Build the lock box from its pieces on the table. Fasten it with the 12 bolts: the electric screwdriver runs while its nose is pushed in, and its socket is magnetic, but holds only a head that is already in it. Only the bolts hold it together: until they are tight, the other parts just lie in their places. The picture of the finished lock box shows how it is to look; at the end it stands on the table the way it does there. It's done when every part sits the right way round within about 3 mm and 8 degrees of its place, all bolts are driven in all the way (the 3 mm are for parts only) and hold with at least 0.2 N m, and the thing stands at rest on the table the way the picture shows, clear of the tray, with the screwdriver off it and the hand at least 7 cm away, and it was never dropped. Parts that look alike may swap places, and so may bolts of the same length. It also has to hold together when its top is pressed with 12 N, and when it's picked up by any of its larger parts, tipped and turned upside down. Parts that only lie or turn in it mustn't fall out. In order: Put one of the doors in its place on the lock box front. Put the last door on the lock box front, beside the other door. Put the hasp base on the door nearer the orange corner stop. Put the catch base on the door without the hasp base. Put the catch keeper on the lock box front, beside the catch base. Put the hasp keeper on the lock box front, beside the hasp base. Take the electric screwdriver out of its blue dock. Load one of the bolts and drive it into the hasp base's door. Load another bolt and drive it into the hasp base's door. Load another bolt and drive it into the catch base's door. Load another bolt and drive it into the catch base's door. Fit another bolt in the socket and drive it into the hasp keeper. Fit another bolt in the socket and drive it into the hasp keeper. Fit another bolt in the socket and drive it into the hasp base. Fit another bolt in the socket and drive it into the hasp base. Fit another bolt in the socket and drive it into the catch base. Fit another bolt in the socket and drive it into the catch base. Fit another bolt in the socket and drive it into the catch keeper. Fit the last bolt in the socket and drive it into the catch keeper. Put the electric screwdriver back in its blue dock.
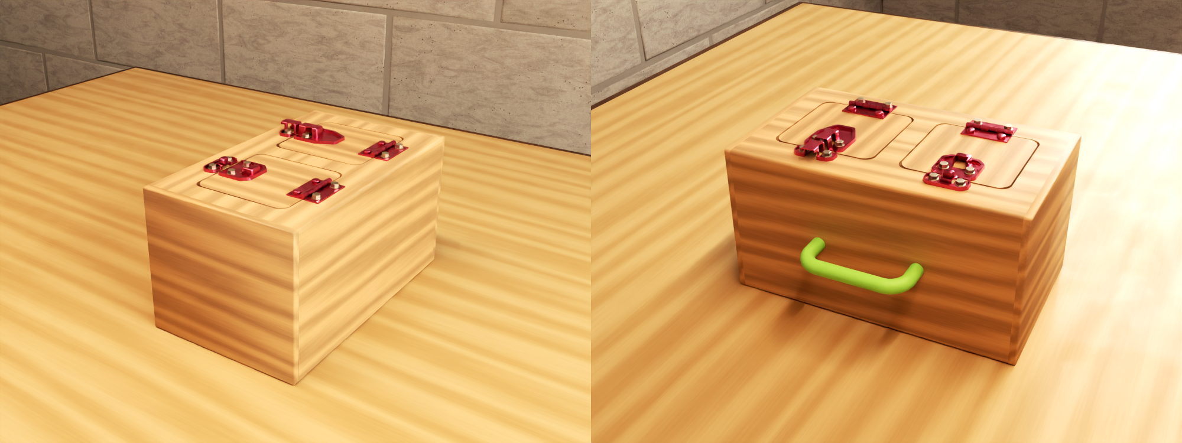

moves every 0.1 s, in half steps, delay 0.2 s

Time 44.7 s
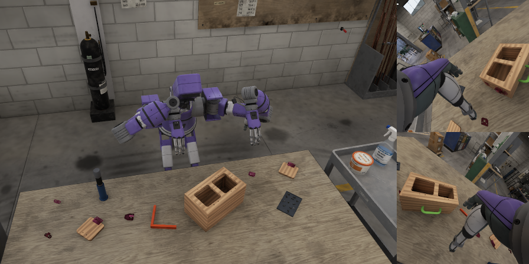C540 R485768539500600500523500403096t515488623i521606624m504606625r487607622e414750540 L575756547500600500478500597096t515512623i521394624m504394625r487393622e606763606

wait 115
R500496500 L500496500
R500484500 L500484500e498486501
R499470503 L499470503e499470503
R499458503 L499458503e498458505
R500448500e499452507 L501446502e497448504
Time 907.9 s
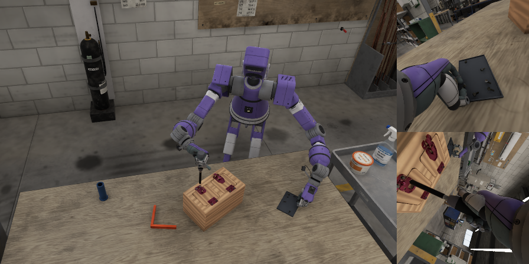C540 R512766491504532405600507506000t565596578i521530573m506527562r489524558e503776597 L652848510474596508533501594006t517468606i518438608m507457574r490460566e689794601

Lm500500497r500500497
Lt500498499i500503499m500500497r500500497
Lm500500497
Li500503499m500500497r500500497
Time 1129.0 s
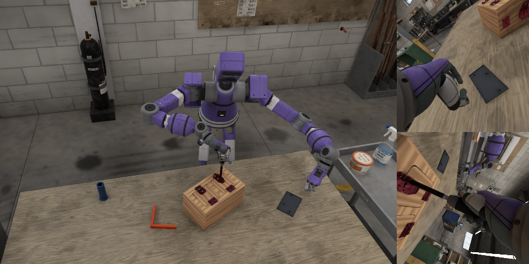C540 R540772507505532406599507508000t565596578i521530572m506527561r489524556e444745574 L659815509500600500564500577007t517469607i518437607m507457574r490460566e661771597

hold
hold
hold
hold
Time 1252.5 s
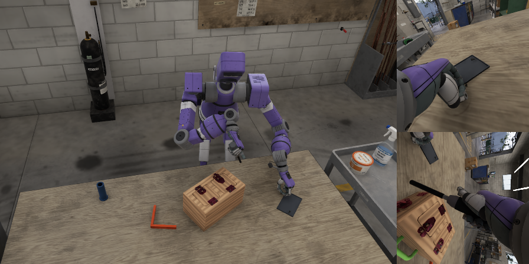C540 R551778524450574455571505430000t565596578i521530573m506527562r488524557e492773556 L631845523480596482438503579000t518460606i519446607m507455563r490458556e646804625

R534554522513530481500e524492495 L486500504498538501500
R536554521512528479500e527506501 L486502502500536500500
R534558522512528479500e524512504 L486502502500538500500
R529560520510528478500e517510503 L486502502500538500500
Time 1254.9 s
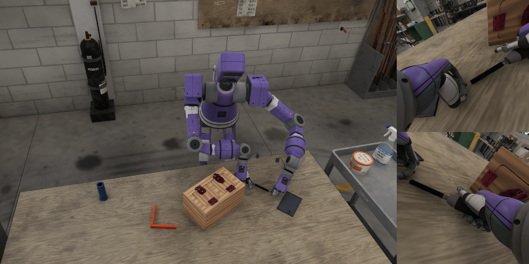C540 R578851542508600498474500404000t565596578i521530573m505527562r488524557e505799573 L620849526473596506533503594000t519460606i519446607m507455563r490458556e659788616

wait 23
Lt499497499
Ri501501498m500502499r501502498
R502500499i501502498m500502500r501502501 Lt500499500i500502499
R505500497i501502497m500503499r501503500 Lt500501500i500499500
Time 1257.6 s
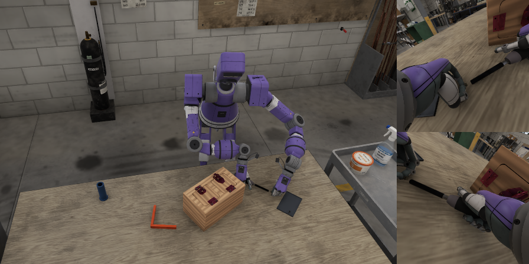C540 R578851542508600498474500404000t565596578i521530573m506527562r488524557e505799573 L620849526473596506533503594000t519460606i519446607m507455563r490458556e659788616

R509500496i500501496m499503497
R509498496i500501495m499503497 Lt500501500
R509498496i500499493m499503495r500502491
R507498497e511492495
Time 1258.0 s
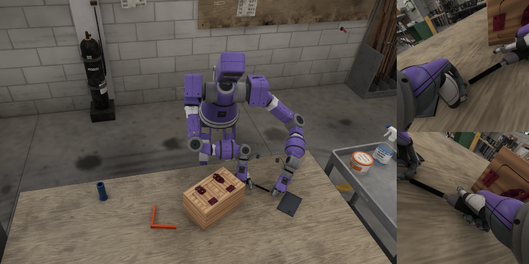C540 R579851542508600498474500403000t565596578i521531574m505528563r489525560e506799573 L620849526473596506533503594000t519460605i519445607m507455563r490458556e659788616

R505500497m500503496 Lt500501501i500499500
R504500500
R504500500 L501504502t500502501
R508500498 Lt498502502i499500501m500501505r500502505
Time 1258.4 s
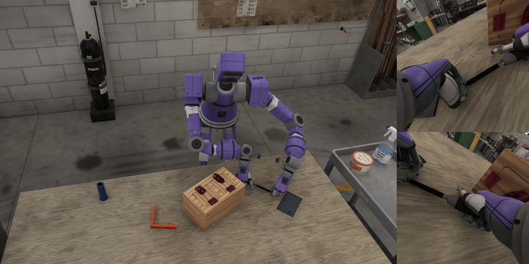C540 R580851541508600498474500404000t565596578i521530572m506527561r489524557e508798572 L620849526473596506533503594000t519460605i519445607m507455563r490458556e659788616

R507500497 Lt499498502i500503501m500501511r500502510
R505500496
R505500497 Lt499502501i500504500
R509500500 Lt499498498i500503498m500500501r500500501
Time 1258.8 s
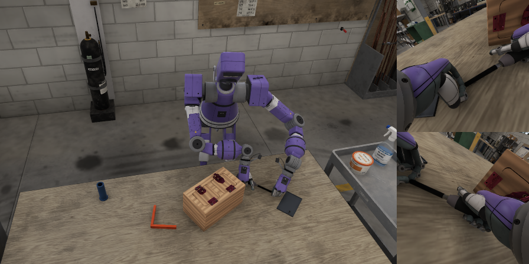C540 R581851541508600498474500404000t565596578i521530572m506527561r489524557e509798573 L620849526473596506533503594000t519460606i519445608m507457572r490460565e659787616

R510500498 Lm500500499r500500499
R510500493 Lt500496498i501503498m500500498r500500498
R513500494 Lr500500498
R514500498 Lm500500498
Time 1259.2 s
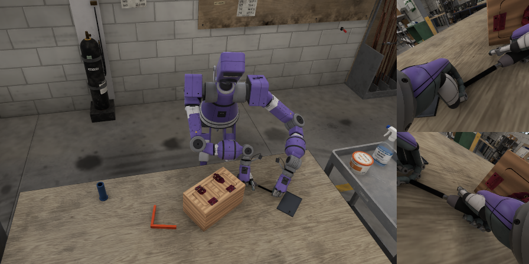C540 R583851540508600498474500403000t565596578i521530572m506527561r489524556e510798573 L620849526473596506533503594000t517460605i519446607m507457573r490460565e659787616

Lt501497500r500500499
R508498498
R504498498 Lt500499500i500502499
R500498500 Lt500500499i500500499m500500501
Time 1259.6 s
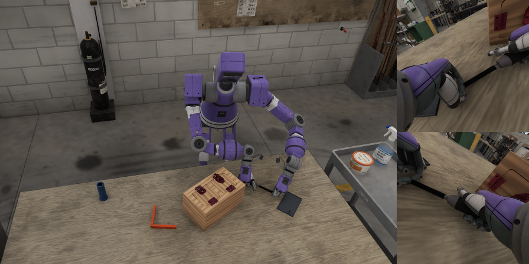C540 R584851540508600498474500404000t565596578i521530572m506527561r489524556e511797573 L621849526473596506533503594000t517459605i519446608m507456571r490460563e660787616

R493498503 Lt500502500i500499500r500500501
R489500505 Lt500502500i500498500
R485500505 Lt500503500i500498500
R481498507 Lt500503500i500497500
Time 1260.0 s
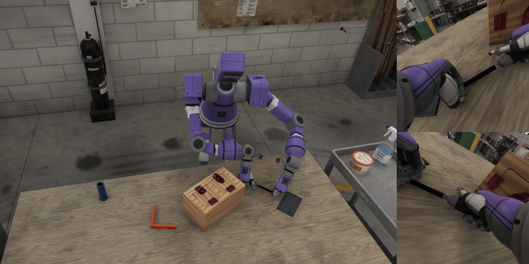C540 R582851540508600498474500403000t565596578i521530572m506527561r489524556e509798573 L620849526473596506533503594000t517461605i519445607m507456572r490460564e659787616

R481496507 Lt500504501i500497501
R483496506 Li499497501
R488496503e491496495 Lt500503501i499497501
Lt500503501
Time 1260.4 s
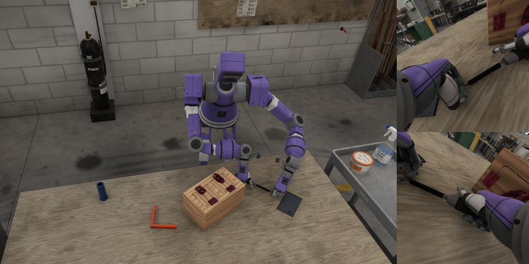C540 R578851542508600498474500403000t565596578i521530572m506527561r489524556e506798573 L620849526473596506533503594000t517463604i519443607m507456572r490460564e659788616

Li500498501
hold
Lt500502502i500498502
hold
R500500500498500501500
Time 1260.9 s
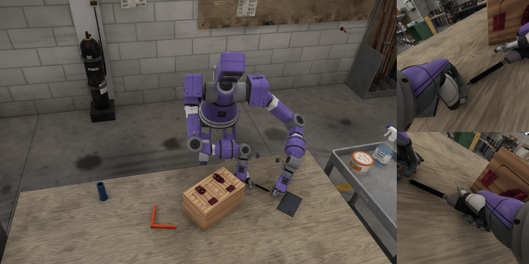C540 R578850542507600498474500404000t565596578i521530572m506527561r489524556e505798572 L620849526473596506533503594000t517464604i519441607m507456572r490460564e659788616

hold
Li500499501
hold
Lt500501501
hold
R500498500
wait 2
Li500500501
hold
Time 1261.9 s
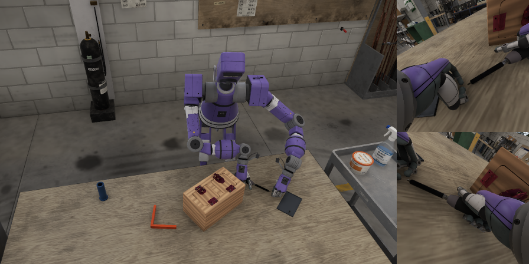C540 R578850542507600497474499404000t565596578i521530572m506527561r489524556e505798573 L620849526473596506533503594000t517464605i518441608m507456572r490460564e659787616

hold
Lt499500501
Li499500500
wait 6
Li501500500
hold
hold
Lt500501500
hold
hold
hold
Lt500500501
Li499500500
hold
hold
hold
hold
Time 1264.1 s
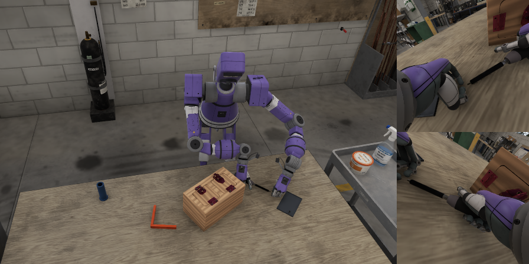C540 R578850542507600497474499404000t565596578i521530572m506527561r489524556e505798572 L620849526473596506533503594000t517464605i518442607m507456572r490460564e659787616

Lt500504502i500496500
R496496502 L500500500t500505503i499495500m500500501r500500501
R493490503 L501494502t500506503i499494501m500500502
R489482501501496502500 L506484499499502498500t500505502i499498501r500500501
R487474500503490505500 L514472496498504496500r500500501
R484464499502484510500 L527458487497508495500t500500499i500501500
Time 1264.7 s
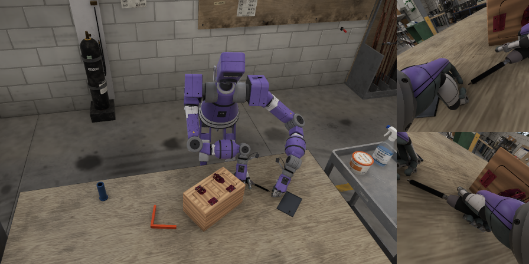C540 R577849542507600498474499403000t565596578i521530572m506527561r489524556e504798572 L620848527473596507533503594007t517468607i518436608m507457573r490460565e660787616

R486456498503480512500 L542452481498510492500
R489450494505474515500e489462467 L558446473497514488500m499500500
R491446491504472518500 L569444468496518486500
R493446490502470519500 L573442466496520486500
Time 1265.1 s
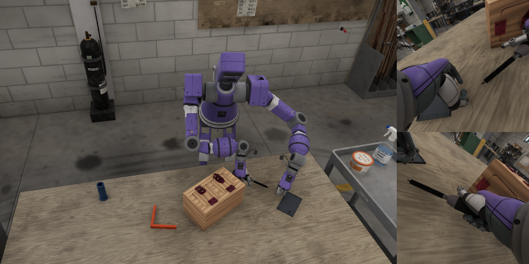C540 R573841542499600500487500401000t565596578i521530572m506527561r489524556e501792567 L627839523479598506539502592008t517469607i518437608m507457574r490460566e663781613

R493444490500468520500 L578438464493520485500
R493446490500470520500 L573444466493520485500
R493444490499470518500 L573444468493520485500
R494448492499470518500e495454476 L561454474494516487500
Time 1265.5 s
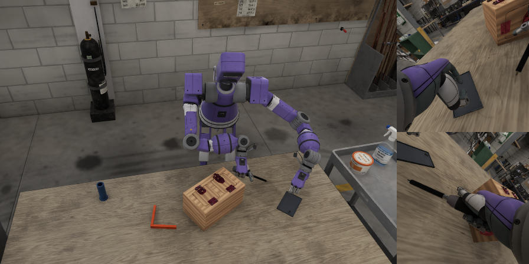C540 R571830540485599499510501401000t565596578i521530572m506527561r489524556e500783561 L644826516490599504553501585008t517469606i518437608m506457574r490460566e663777605

R492446493498470519500 L549460477495514489500
R492446493495470518500 L534472484497510493500
R493448494495470518500 L522484490497506495500
R493448494495470518500 L509492496
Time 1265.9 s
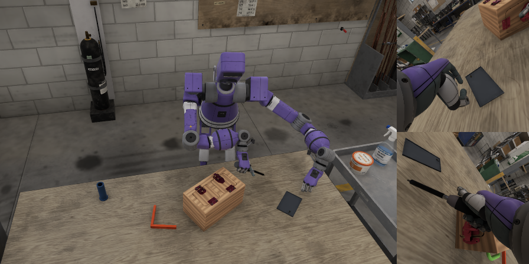C540 R569818538472596492533502406000t565596578i521530572m506527561r489524556e499774556 L657817510499600501563500578008t517469606i518437608m506457574r490460566e661773598

R492446493492470517500e488450484
R490448493492470515500 L500500500
R490450493492470515500
R489448490490470516500
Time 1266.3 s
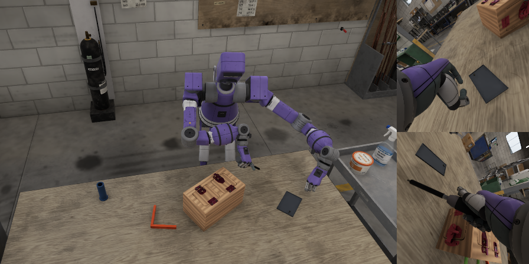C540 R567807536462590479553502415000t565596578i521530572m506527561r489524556e497764553 L659815509500600500564500577008t517469606i518437608m506457574r490460566e661772597

R486450489489470514500
R481454487489470514500
R477456484488470512500
R476458482488470512500e454458501
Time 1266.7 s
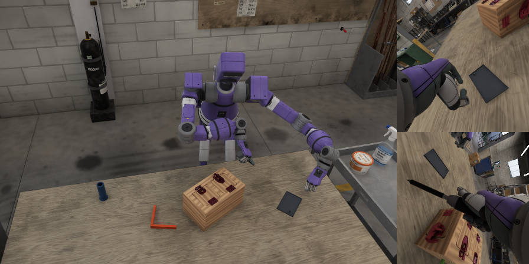C540 R564796533459583463571504430000t565596578i521530572m506527561r489524556e491755552 L659815509500600500564500577008t517469606i518437608m506457574r490460566e661772597

R474456481485468511500
R474458481485470511500
R473458480485470509500
R472458478485470509500
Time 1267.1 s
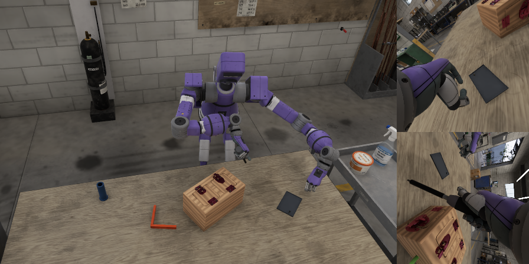C540 R558787529462574445585504448000t565596578i521530572m506527561r489524556e481747553 L659815509500600500564500577008t517469606i518437608m506457574r490460566e661772597

R471460480485470507500
R471458480485470505500
R471458480483470506500e431476532
R471458480482468504500
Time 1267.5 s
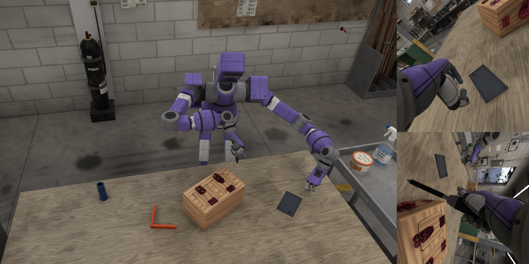C540 R553778523472564429595506468000t565596578i521530572m506527561r489524556e467742557 L659815509500600500564500577008t517469606i518437608m506457574r490460566e661772597

R470460479482468504500
R468466478483470501500
R464472475483470501500
R461480472483468501500
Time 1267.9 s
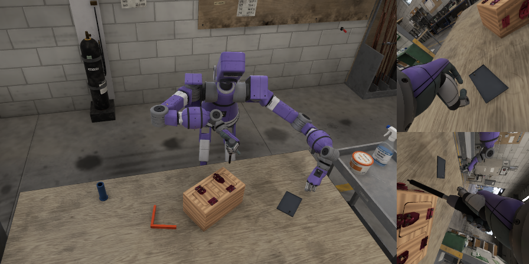C540 R547768518488552416599506490000t565596578i521530572m506527561r489524556e453739566 L659815509500600500564500577008t517469606i518437608m506457574r490460566e661772597

R459488468482468499500
R463498469483472497500
R467506471486476498500
R473512480490480498500
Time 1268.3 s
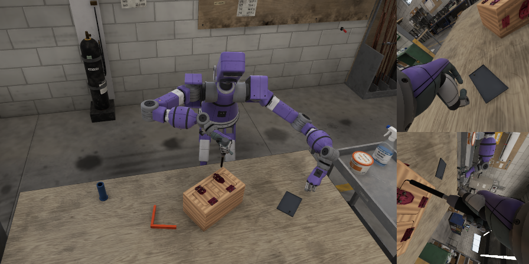C540 R540764512508540409599507512000t565596578i521530572m506527561r489524556e441740577 L659815509500600500564500577008t517469606i518437608m506457574r490460566e661772597

R480510485492486497500
R489510492
R496510497500496500500
hold
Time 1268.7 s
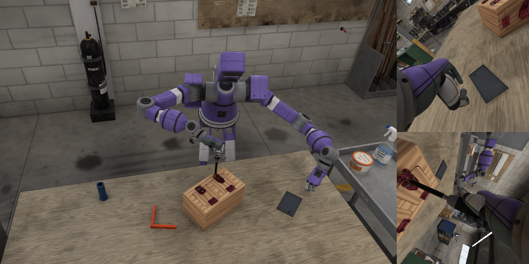C540 R535766507521532408597507524000t565596578i521530572m506527561r489524556e437740581 L659815509500600500564500577008t517469606i518437608m506457574r490460566e661772597

hold
hold
hold
hold
hold
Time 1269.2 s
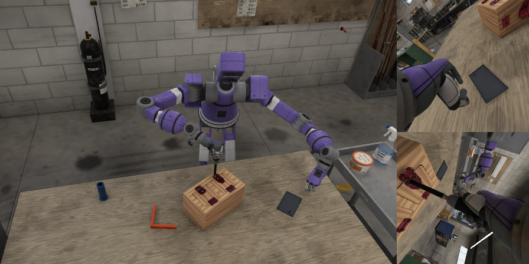C540 R535767507522532408597507525000t565596578i521530572m506527561r489524556e437740581 L659815509501600500564500577008t517469606i518437608m506457574r490460566e661772597

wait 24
R498502501
R498504501
R498508501
R499508503
R501508502
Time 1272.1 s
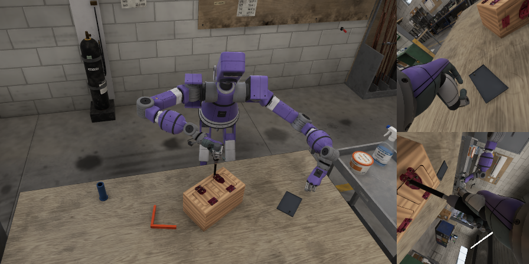C540 R534768507522532408597507525000t565596578i521530572m506527561r489524556e437740581 L659815509500600500564500577008t517469606i518437608m506457574r490460566e661772597

R500506500
R500506500
R500506500
R501504502
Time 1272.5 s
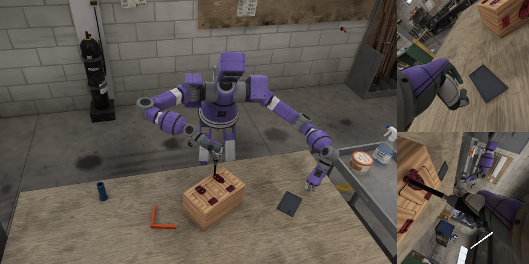C540 R534770507522532408597507525000t565596578i521530572m506527561r489524556e437742582 L659815509500600500564500577008t517469606i518437608m506457574r490460566e661772597

R501504502
R501504502
R500504500
R500504500
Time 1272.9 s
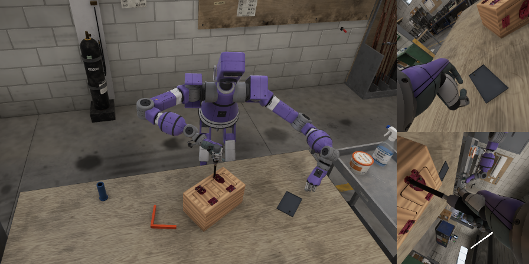C540 R534771507522532408597507525000t565596578i521530572m506527561r489524556e437743581 L659815509500600500564500577008t517469606i518437608m506457574r490460566e661772597

R501504502
R501504502
R500498500
hold
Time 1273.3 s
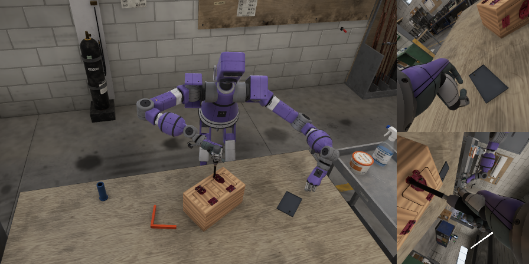C540 R534772507522532408597507525000t565596578i521530572m506527561r489524556e437743581 L659815509500600500564500577008t517469606i518437608m506457574r490460566e661772597

R500498500
hold
hold
hold
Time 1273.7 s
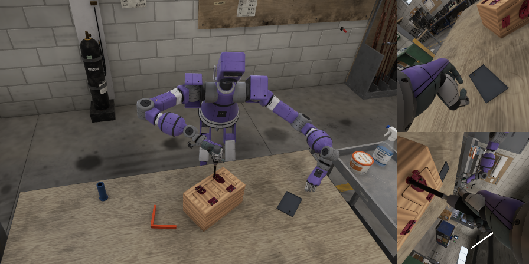C540 R534772507522532408597507525000t565596578i521530572m506527561r489524556e437743581 L659815509500600500564499577008t517469606i518437608m506457574r490460566e661772597

hold
hold
hold
hold
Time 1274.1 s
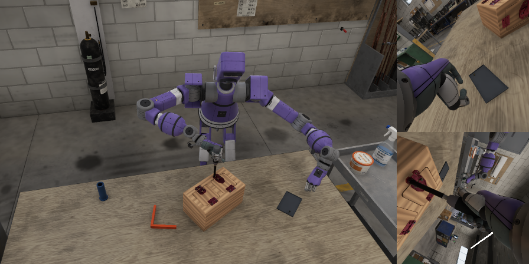C540 R534772507522532408597507525000t565596578i521530572m506527561r489524556e437743581 L659815509500600500564500577008t517469606i518437608m506457574r490460566e661772597

hold
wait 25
R501500502
hold
R502502504500500500500
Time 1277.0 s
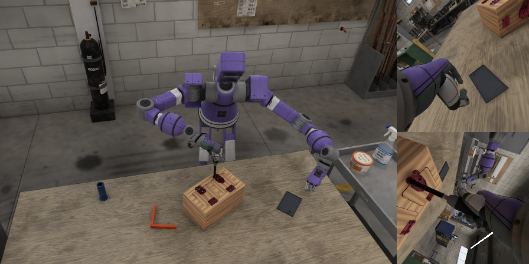C540 R534772507522532408597507525000t565596578i521530572m506527561r489524556e437743581 L659815509500600500564500577008t517469606i518437608m506457574r490460566e661772597

hold
R498502501
R496502497
hold
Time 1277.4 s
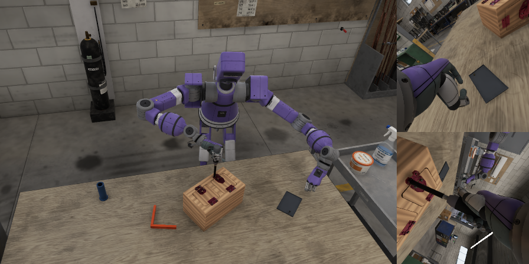C540 R534772508522532408597507525000t565596578i521530572m506527561r489524556e437743582 L659815509500600500564500577008t517469606i518437608m506457574r490460566e661772597

R501500497
hold
R504498498
R504498500
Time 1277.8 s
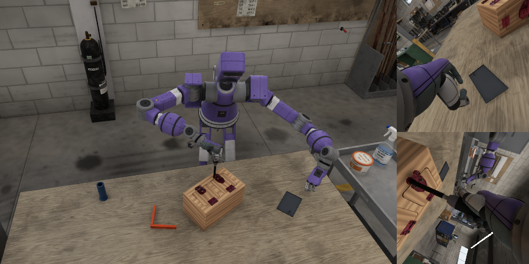C540 R534772507522533408597506525000t565596578i521530572m506527561r489524556e437743581 L659815509500600500564500577008t517469606i518437608m506457574r490460566e661772597

R504500503
R500500504
R497500504
R496500502
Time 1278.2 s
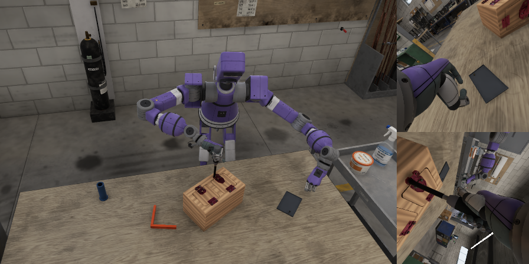C540 R535772508522532408597507525000t565596578i521530572m506527561r489524556e437743581 L659815509500600500564500577008t517469606i518437608m506457574r490460566e661772597

R495500498
R496500497
R500500496
R502500495
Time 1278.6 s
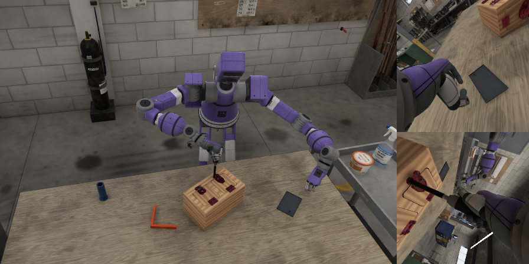C540 R534772508522532408597506525000t565596578i521530572m506527561r489524556e437743582 L659815509500600500564500577008t517469606i518437608m506457574r490460566e661772597

R505500497
hold
R501500502
hold
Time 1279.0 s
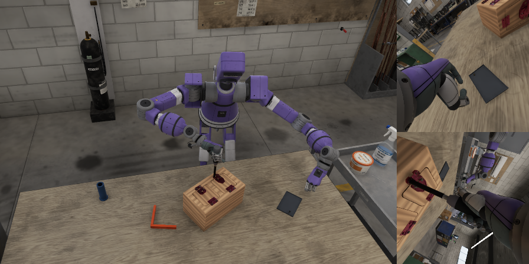C540 R535772507522533408597507525000t565596578i521530572m506527561r489524556e438743581 L659815509501600500564500577008t517469606i518437608m506457574r490460566e661772597

R498500501
hold
hold
hold
